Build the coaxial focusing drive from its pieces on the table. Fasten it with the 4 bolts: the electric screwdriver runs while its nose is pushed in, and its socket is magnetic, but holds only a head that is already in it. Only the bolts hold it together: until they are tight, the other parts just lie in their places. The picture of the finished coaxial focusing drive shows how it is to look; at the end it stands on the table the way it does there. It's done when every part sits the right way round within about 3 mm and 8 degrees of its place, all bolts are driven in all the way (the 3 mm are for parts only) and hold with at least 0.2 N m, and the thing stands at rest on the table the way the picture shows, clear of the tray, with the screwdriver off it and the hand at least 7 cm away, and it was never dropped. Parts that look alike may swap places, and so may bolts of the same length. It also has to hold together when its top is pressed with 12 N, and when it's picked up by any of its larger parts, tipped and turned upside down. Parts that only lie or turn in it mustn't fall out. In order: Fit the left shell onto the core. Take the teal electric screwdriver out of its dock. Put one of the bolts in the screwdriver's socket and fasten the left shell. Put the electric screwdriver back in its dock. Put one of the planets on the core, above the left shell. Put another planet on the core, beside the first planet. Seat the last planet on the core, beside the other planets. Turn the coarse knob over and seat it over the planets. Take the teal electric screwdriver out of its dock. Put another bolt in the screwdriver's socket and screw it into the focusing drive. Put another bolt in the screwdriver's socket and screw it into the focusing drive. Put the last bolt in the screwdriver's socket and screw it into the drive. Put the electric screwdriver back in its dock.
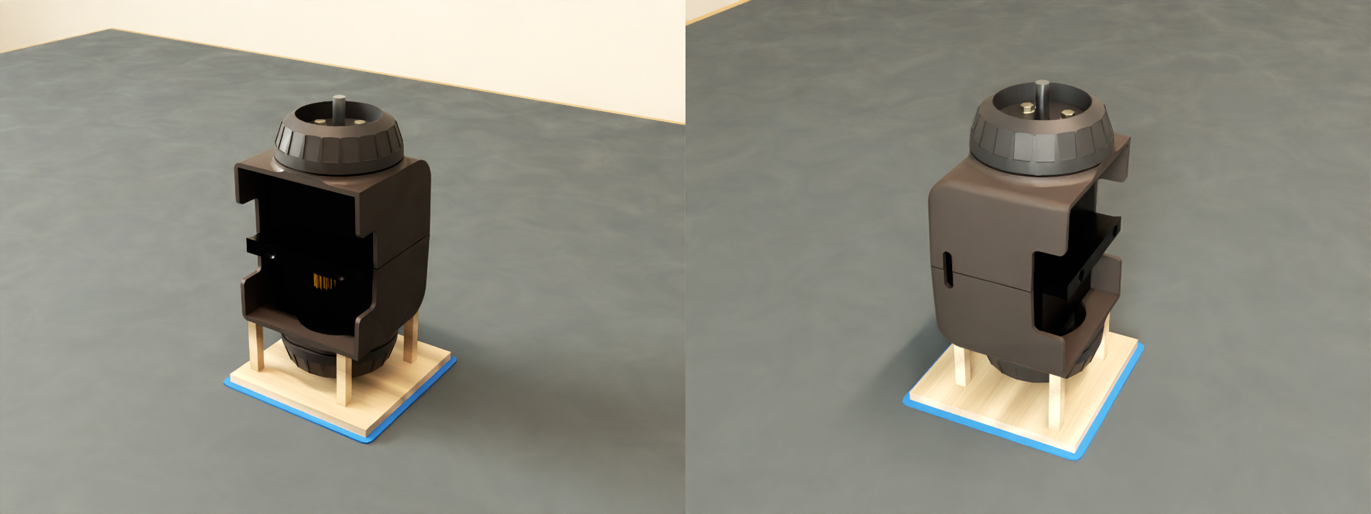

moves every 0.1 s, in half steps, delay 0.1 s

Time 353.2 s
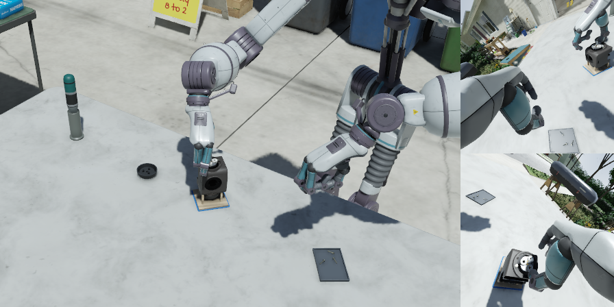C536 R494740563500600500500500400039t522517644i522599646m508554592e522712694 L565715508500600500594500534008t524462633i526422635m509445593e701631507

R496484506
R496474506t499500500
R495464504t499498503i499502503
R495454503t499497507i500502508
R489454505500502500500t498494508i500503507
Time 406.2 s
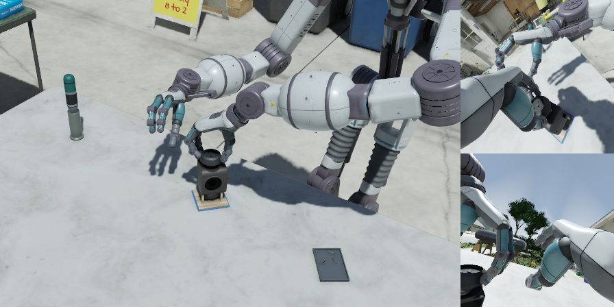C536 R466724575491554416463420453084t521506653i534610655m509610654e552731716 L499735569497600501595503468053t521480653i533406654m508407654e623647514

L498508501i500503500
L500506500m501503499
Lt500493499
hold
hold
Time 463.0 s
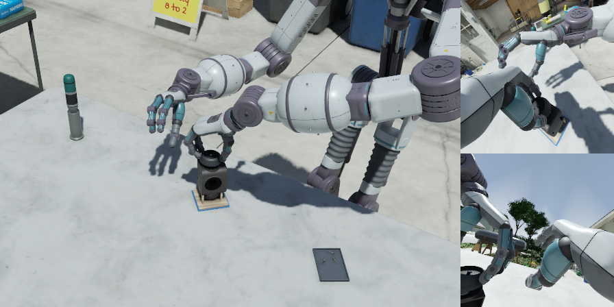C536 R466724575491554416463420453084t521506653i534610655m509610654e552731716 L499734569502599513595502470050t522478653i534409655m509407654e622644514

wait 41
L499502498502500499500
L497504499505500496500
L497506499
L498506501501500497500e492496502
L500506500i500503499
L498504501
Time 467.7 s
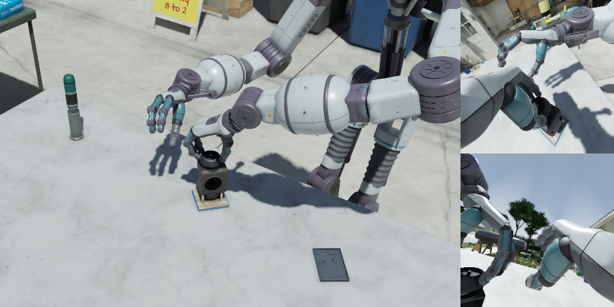C536 R466724574491554416463420453084t521506653i534610655m509610654e552731716 L498735568504599515595501470050t522478653i534409655m509408654e622645514

hold
hold
L500502500
hold
hold
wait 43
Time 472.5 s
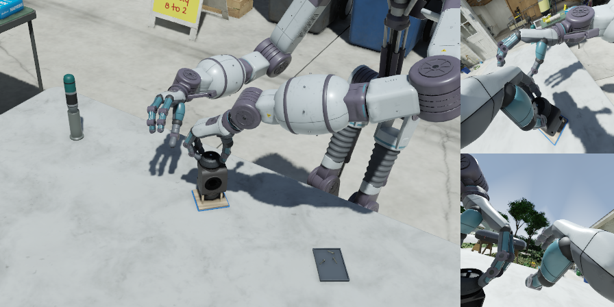C536 R466724575491554416463420453084t521506653i534610655m509610654e552731716 L498736569504599515595500470050t522478653i534409654m509408654e621644514

Lt501491499m500503499
Lt500496500i500501500m500502500
Lt500501500i500499500m500500501
Lm500499500
Lt500501500i500499500
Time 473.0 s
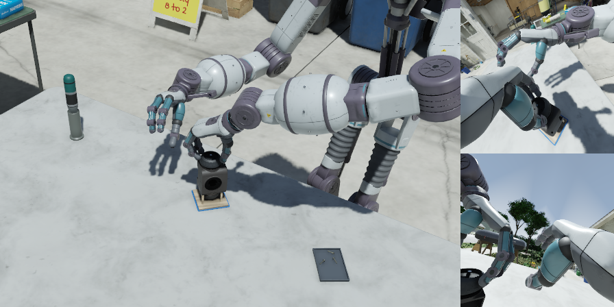C536 R466724575491554416463420453084t521506653i534610655m509610654e552731716 L498736569504599515595501470052t521480653i534408655m509407655e621644514

Li500499500m500499500
Lt500502500i500498500m500498500
Lt500505500i500493500m500493500
Lt500509500i500490500m500490500
Lt500509500i500489500m500490500
Lt500505500
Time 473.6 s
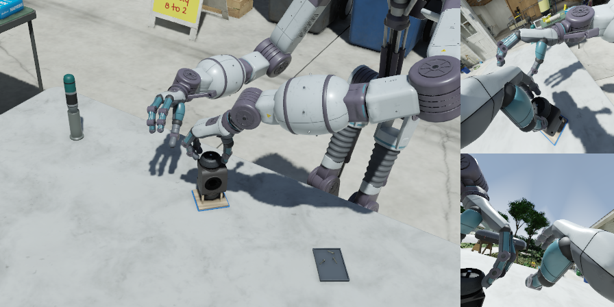C536 R466724575491554416463420453084t521506653i534610655m509610654e552731716 L498736569504599515595500470064t521485653i534401655m509400654e621644514

hold
Li499499500
hold
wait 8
L501504502494500501500
L501508502486500504500
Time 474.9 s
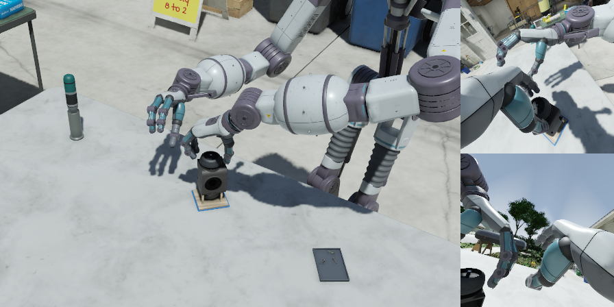C536 R466724575491554416463420453084t521506653i534610655m509610654e552731716 L498736569504599514595500470076t521490653i533394655m509394654e621644514

L502510504482500504500
L502510504480500505500
L499508503484500503500
L499504503
L500500500498500501500
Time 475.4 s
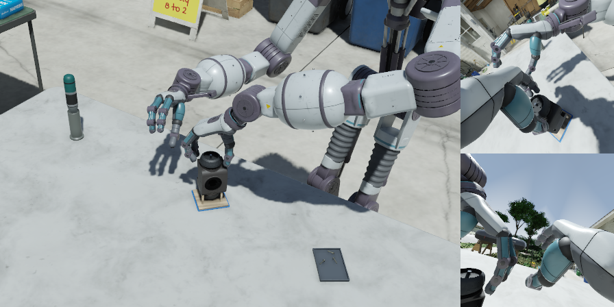C536 R466724575491554416463420453084t521506653i534610655m509610654e552731716 L498738568501600500595499470076t521490653i533394655m509394654e619642515

hold
hold
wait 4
Lt500498500i500502500m500502500
Lt500495500i500506500m500506500
Lt500492500i500509500m500509500
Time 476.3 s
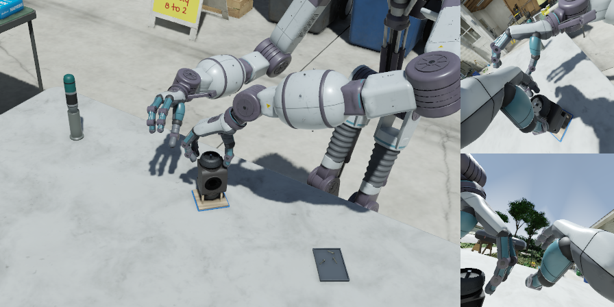C536 R466724575491554416463420453084t521506653i534610655m509610654e552731716 L498738568500600500595500470075t521490653i533395655m509394654e619642515

Lt500490500i500510500m500510500
Lt500490500i500510500m500510500
Lt500501500i501500500m500500499
Lt500498499i500500499m500499499
Lt501495499i500501499m500500499
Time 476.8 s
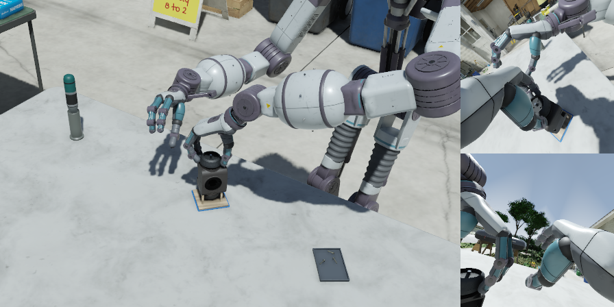C536 R466724575491554416463420453084t521506653i534610655m509610654e552731716 L498738568500600500595500470057t521482654i534405655m509405655e619642515

hold
Lt500494500i500505500m500504500
Lt500494500m500504500
Lm500504500
Lt500493500
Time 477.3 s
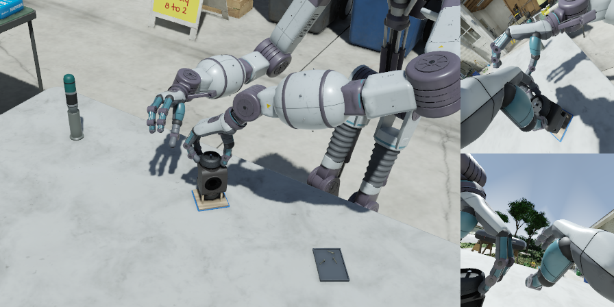C536 R466724575491554416463420453084t521506653i534610655m509610654e552731716 L498738568500600500595500470056t521481653i534405654m509405654e619642515

Li499504500
Lt500493499
hold
hold
hold
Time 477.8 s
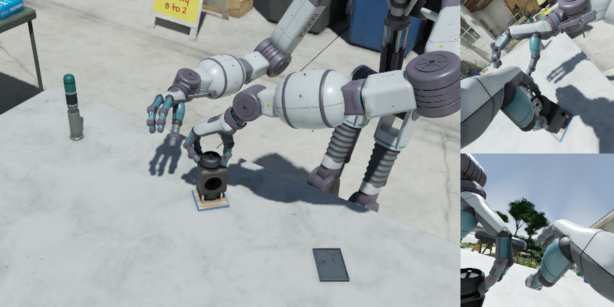C536 R466724575491554416463420453084t521506653i534610655m509610654e552731716 L498738568500600500595500470056t521481653i534405655m509405654e619642515

hold
hold
Lm500504499
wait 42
L500500500500498500500
L500500500500496500500
hold
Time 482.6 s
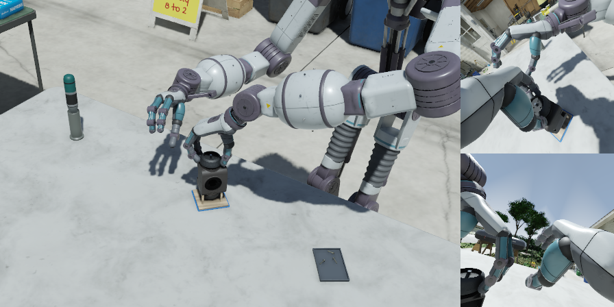C536 R466724575491554416463420453084t521506653i534610655m509610654e552731716 L498738568500600500595500470056t521481653i534405655m509406654e619642515

L500498500500502500500
L500498500500504500500
hold
hold
hold
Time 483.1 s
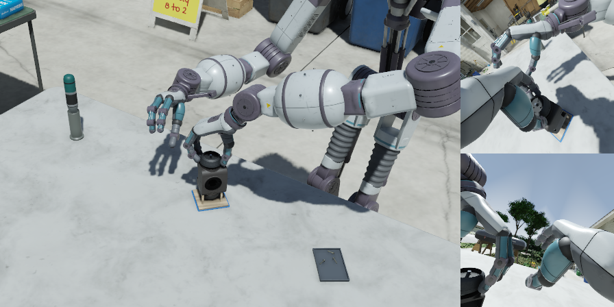C536 R466724575491554416463420453084t521506653i534610655m509610654e552731716 L498738568500600500595500470056t521481653i534405655m509406654e619642515

hold
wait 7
L500498500500502500500
L500498500500504500500
hold
L500500500500498500500
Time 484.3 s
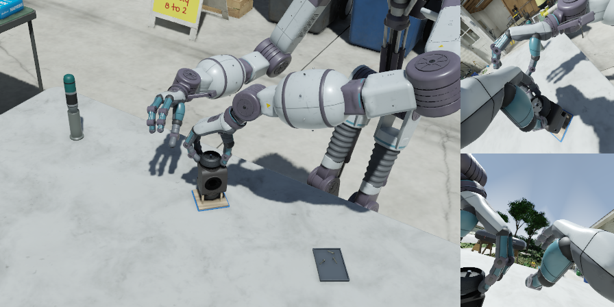C536 R466724575491554416463420453084t521506653i534610655m509610654e552731716 L498738568500600500595500468056t521481653i534405655m509406654e619642515

Le498494501
L501498502
hold
hold
L502502499t501493499
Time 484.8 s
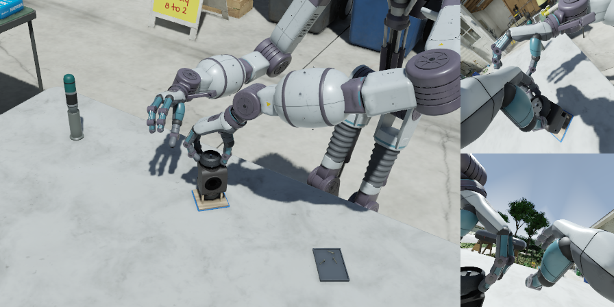C536 R466724575491554416463420453084t521506653i534610655m509610654e552731716 L498737569500600500595500470056t521482653i534406655m509406654e619641515

Lt502493500
hold
Lt501493500
hold
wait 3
L501498502t500493499
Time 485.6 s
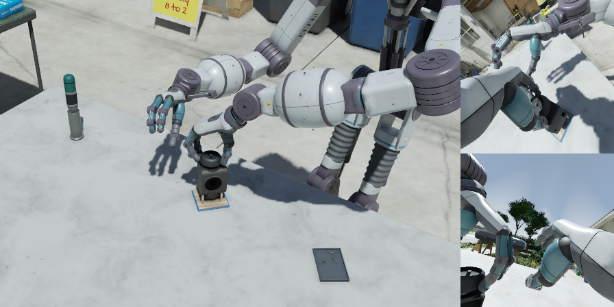C536 R466724575491554416463420453084t521506653i534610655m509610654e552731716 L498737568500600500595500469055t522481653i534405655m509406654e619641515

L501496502
L501494502
hold
L498496501
L498496501
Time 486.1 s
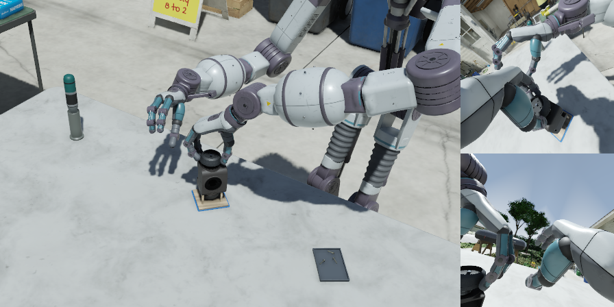C536 R466724574491554416463420453084t521506653i534610655m509610654e552731716 L498737569500600500595500470055t521481653i534405655m509406654e619640515

hold
L500498500
hold
hold
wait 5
L500498500
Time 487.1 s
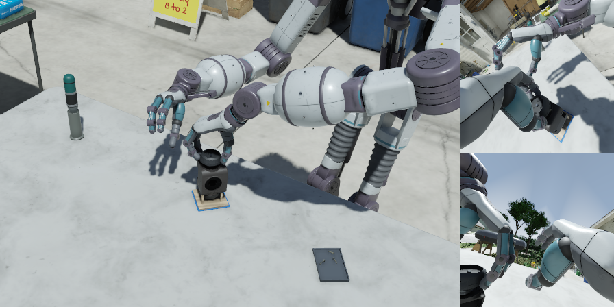C536 R466724575491554416463420453084t521506653i534610655m509610654e552731716 L498736569500600500595500469056t521482653i534406655m509406654e619640515

L500496500t501493500
hold
L502496499
L500496500
hold
hold
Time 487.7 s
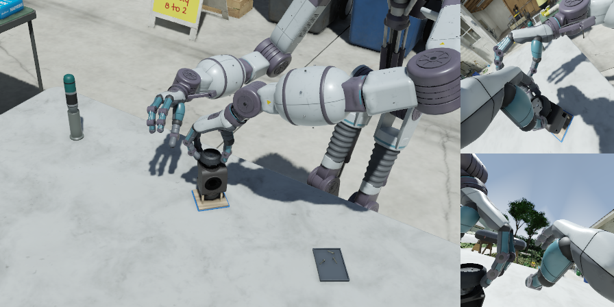C536 R466724575491554416463420453084t521506653i534610655m509610654e552731716 L498735568500600500595500470055t521482654i534406655m509406654e619640515

hold
hold
Li500504499
hold
hold
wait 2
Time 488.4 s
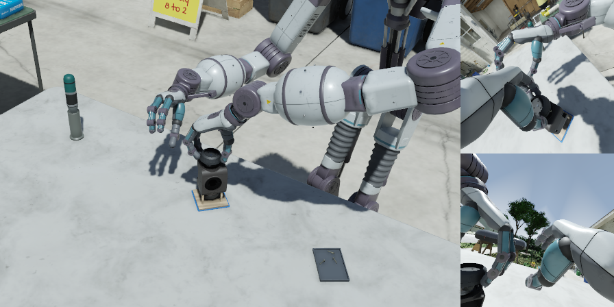C536 R466724575491554416463420453084t521506653i534610655m509610654e552731716 L498735569500600500595500469055t521482654i534406654m509406654e619640515

hold
L500498500
hold
L502496499
L502496499
L502496499
L500496500
L500496500
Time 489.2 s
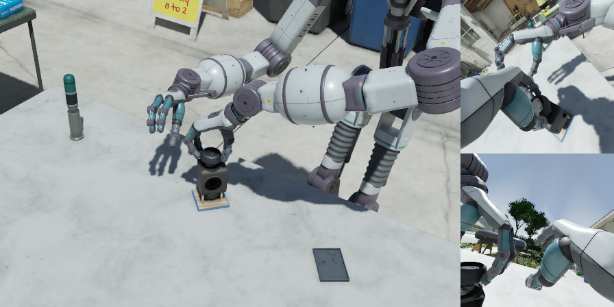C536 R466724575491554416463420453084t521506653i534610655m509610654e552731716 L498734568500600500595500469055t521482654i534406654m509406654e620639514

hold
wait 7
Lt501491499m500504499
L500496500t501490499i499504500m500505499
L501492502
L501488502i499505500
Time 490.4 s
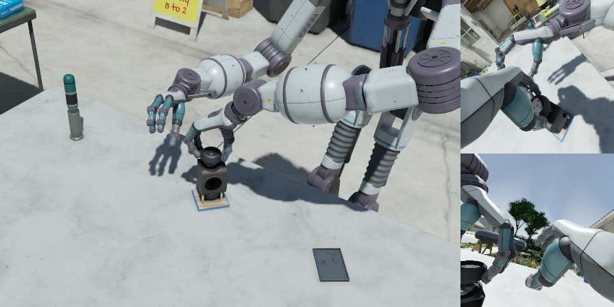C536 R466724575491554416463420453084t521506653i534610655m509610654e552731716 L499734568500600500595500469055t521481654i534406654m509406654e620639514

L501488502
L500490500i500505499
hold
hold
hold
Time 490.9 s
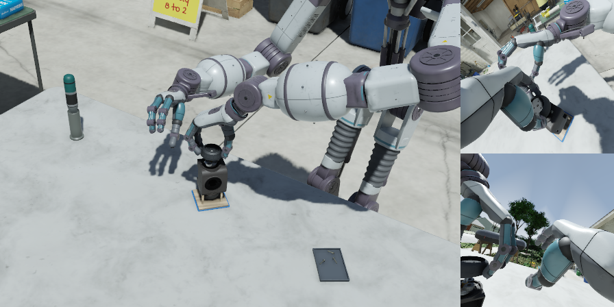C536 R466724575491554416463420453084t521506653i534610655m509610654e552731716 L499731569500600500595500469055t521481654i534406654m509406654e620638514

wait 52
Rt500499500i499502500m500497499
Rt500494501i496508501m498475491
Rt500487500i493513500m498455472
Rt500484499i491511500m499454454
Rt500488498i492510498m501472451
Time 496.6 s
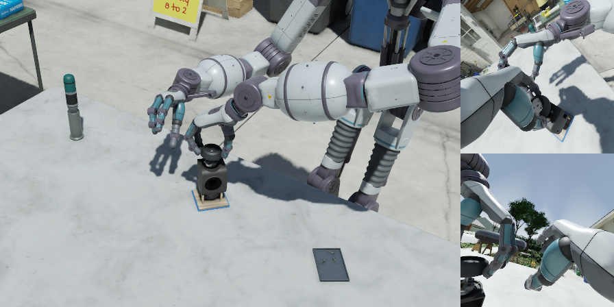C536 R466724575491554416463420453081t521499654i530619655m508582643e552731716 L499731569500600500595500469055t521481654i534406654m509406654e620638514

Ri495506498
Rm501499488
Rm500499496
hold
hold
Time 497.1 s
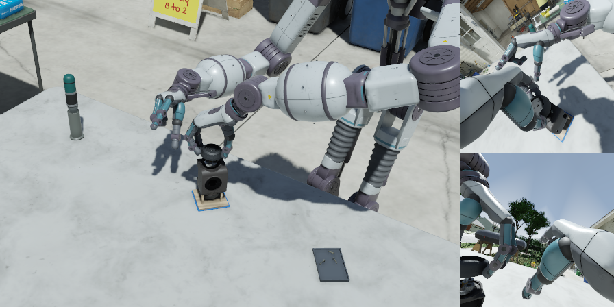C536 R466724575491554416463420453084t521487652i522627654m508555594e552731716 L499731569500600500595500469055t521481654i534406654m509406654e620638514

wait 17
Lt500490499
hold
hold
hold
hold
hold
hold
hold
hold
hold
Lt501490499
hold
Li499504500
hold
R500496500501498502500t501506502i500498501 L500498500
R504480498504492505500t501509501i500495501 L500492500i499505499
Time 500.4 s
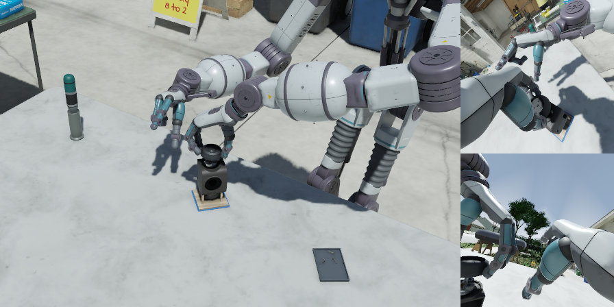C536 R466724575491554416463420453083t521487652i522627654m508554593e552731716 L499731569500600500595500469055t521481654i534406655m509406654e620638514

R507460497508484507500t500512501i500492501 L499484498
R513438494510476513500t500511500i500490500 L502480495
R516430492514470516500t500510500i500490500e419450516 L508484489
R517422490514466516500t500510500i500490500 L518492481
R515418489516464515500t500510499i500490500 L524498471e525488488
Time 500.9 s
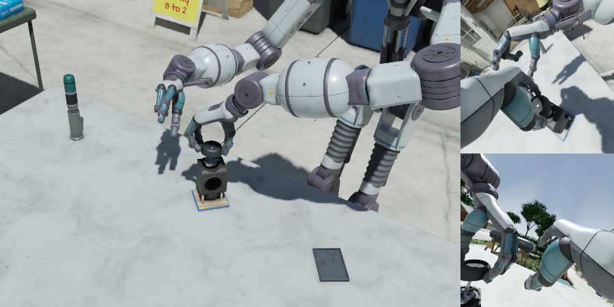C536 R468713573498559419477421443061t522503653i522614655m508554593e540724719 L499728568500600500595500470055t521481654i534406654m509406654e621636513

R519420489516464515500t500510494i500490495 L533502462501498497500
R523424492515464517500t501510487i501490489 L539500451
R525446493515464517500t502510483i502491484 L546500443
R521468493514466516500t502506487i503491486 L554502437499500498500e561492478
R518484492516466515500t501506492i502491492 L559502433
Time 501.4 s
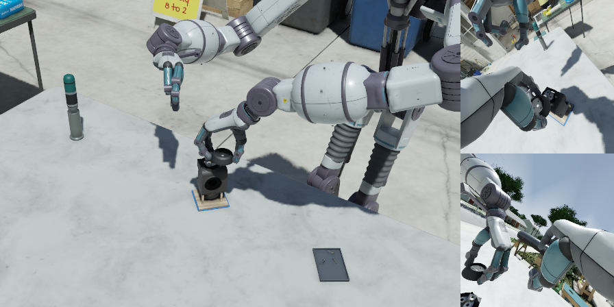C536 R474695572511570429508429430034t523520641i523596643m508554593e521710716 L508728557501600500595499470055t521481654i534406654m509406654e631634509

R517490490516466515500t500508497i501491497 L557500429501500497500
R517494490514464516500t500510498i501490499 L553502433501498497500e559492486
R520498491515464517500t500508500i501495500 L545502441
R520498491517466517500i500495500 L537504452
R519496489517466517500t500506500i500497500 L533512458501500497500t500490499
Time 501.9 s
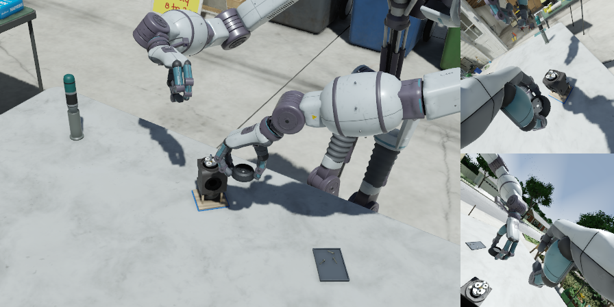C536 R479694570519580443538441429015t524532633i526582635m508554593e511701707 L521728541502600500596498471055t521481654i534406654m509406654e647632505

R521496488516466515500t501499499i501496499m500500499 L528524465
R521496488517466517500t501505497i502489496m500500497 L523534469499500498500
R521496488517466517500t501512494i503484493m500500496 L521546475e509514500
R521494488515466517500t501513495m500500496 L521558479
R520496491514466516500t499497503i498509504m500500503 L519572480
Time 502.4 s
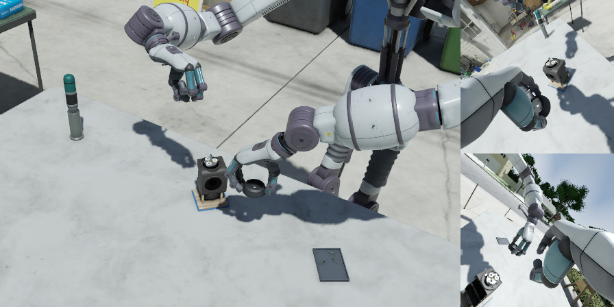C536 R484693568521590461566457438001t525540631i528570631m508554590e503690695 L528735532504600500596497471055t521481654i534406654m509406654e654636504

R519504493517466517500t499492505m500500503 L518580478499498498500
R522516490517466517500 L519578475e500536504
R524530489515468517500m500501502 L521572475
R522560490515468517500 L520566477
R521584488517468517500 L517560483
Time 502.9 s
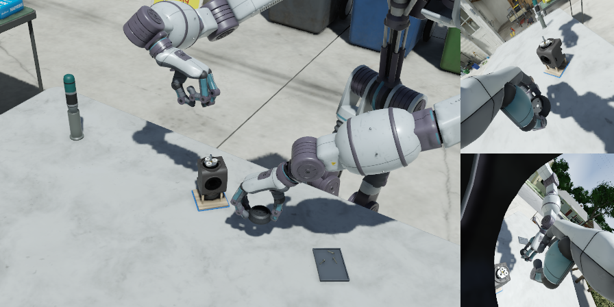C536 R489696566516596478587475456008t524538633i526578635m508554592e500682682 L533753526505600500596496472055t521481654i534406654m509406654e654644505

R523600487517468517500e511496453 L509548487e496522506
R525606488514468516500 L506540489
R524606491514468516500 L504534494
R524604491514468516500 L502530499
R520590491511474515500 L500526500
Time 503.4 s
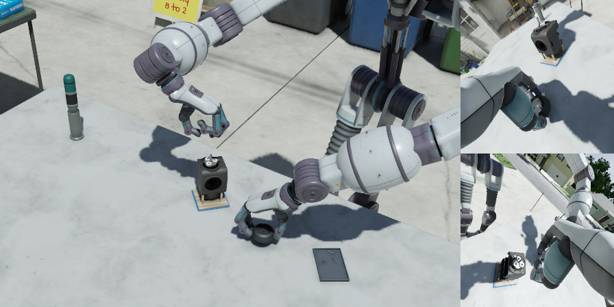C536 R495721564507600493598492481008t524538633i526579635m508555593e503682670 L536766523505600500596495472055t521481654i534406654m509406654e654651507

R514574491508482512500 L500522500
R507552497505492506500 L500514500
R503532501 L498504501
R499514503
hold
